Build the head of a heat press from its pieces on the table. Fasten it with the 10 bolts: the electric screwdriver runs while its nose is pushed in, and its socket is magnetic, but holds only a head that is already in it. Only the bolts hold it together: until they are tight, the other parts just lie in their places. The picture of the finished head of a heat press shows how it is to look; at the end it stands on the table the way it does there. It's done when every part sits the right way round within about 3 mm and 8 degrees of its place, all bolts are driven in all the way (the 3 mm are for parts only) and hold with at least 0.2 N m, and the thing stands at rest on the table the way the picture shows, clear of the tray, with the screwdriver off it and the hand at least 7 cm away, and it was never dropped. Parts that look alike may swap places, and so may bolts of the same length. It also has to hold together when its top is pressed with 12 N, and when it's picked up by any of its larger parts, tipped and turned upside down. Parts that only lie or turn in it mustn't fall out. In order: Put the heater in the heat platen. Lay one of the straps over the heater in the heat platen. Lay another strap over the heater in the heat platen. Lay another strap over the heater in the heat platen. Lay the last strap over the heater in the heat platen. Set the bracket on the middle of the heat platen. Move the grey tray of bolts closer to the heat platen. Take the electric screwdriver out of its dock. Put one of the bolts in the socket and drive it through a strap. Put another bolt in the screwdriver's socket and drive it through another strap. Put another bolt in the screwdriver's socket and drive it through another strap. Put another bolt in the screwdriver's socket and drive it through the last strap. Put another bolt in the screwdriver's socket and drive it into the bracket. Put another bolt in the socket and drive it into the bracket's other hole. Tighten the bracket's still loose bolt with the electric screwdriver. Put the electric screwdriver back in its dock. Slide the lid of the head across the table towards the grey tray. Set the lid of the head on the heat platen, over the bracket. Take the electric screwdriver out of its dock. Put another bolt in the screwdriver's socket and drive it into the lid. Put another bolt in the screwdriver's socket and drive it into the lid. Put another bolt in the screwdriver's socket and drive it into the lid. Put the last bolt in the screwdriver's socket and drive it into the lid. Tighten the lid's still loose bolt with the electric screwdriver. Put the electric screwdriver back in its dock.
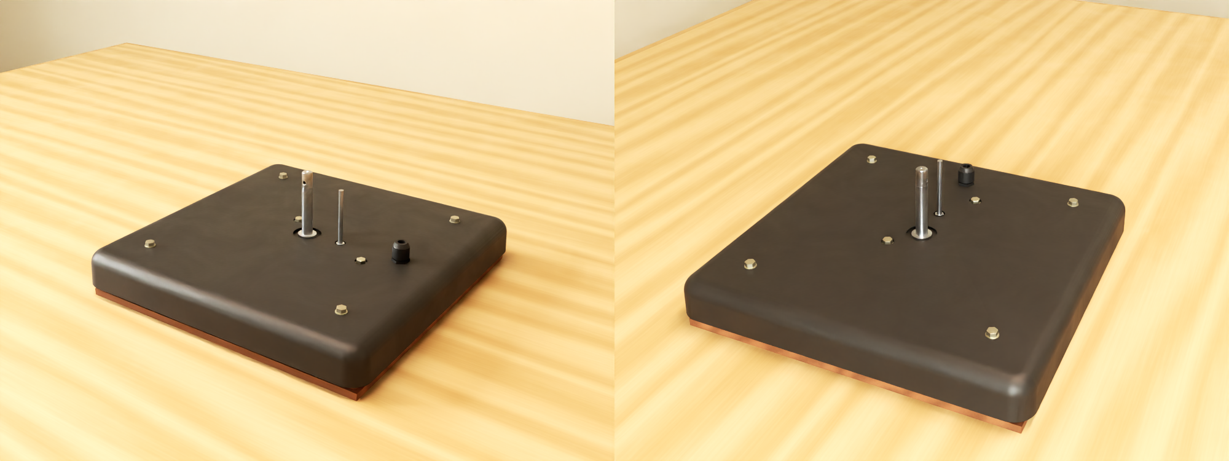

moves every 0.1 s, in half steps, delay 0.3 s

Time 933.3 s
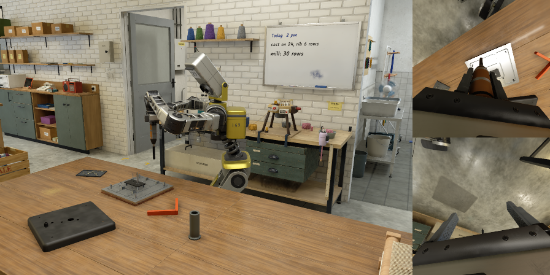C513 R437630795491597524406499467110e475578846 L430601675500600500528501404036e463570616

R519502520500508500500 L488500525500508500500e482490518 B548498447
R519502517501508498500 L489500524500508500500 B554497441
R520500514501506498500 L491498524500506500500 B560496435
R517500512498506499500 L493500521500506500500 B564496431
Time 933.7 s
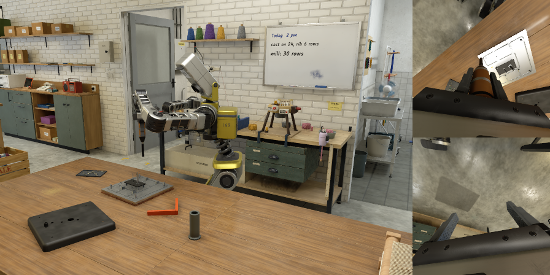C513 R433630808494597525402499480110e477578854 L409601689500600500515500401036e435569627

R514500510 L495498517 B566496428
R511500505500504500500 L499498512500504500500 B566495426
R508500503 L501496508 B566495427
B565496429
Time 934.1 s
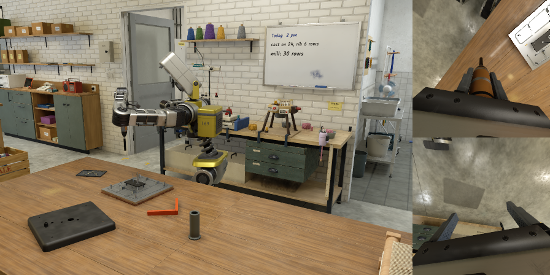C513 R429630832501597525400500505110e482577866 L377601722500600500490500401036e389568655

R498500500 L500498496 B562496432
R494500498500498500500 L500498492500498502500 B558496436
R492500499500496500500 L501496490500496502500 B553497442
R486500498500496500500 L500496484500496500500 B546498449
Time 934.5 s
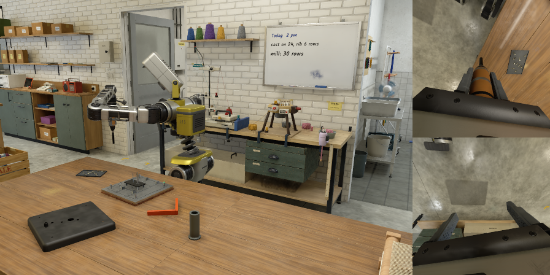C513 R427630856507597524404500529110e487577876 L350601762501600500466500406036e346568694

R481500497500494500500 L497498478500494500500 B538499458
R477498496500494500500 L497498474500492500500 B530499467
R475498498502492500500 L496496472500492500500 B522499476
R470498497502492500500 L493496471500492500500 B512500487
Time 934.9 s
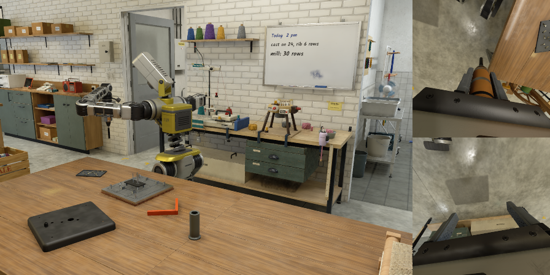C513 R426630875511597523410500544110e489577885 L335601795500600500451500413036e320568728

R468500496500492500500 L494498469502492499500
R469498492501492502500 L493498467502492499500 B500500504
R471498493501492502500 L494496471500492500500 B500500511
R474500497500492500500 L494498477498494501500 B501500516
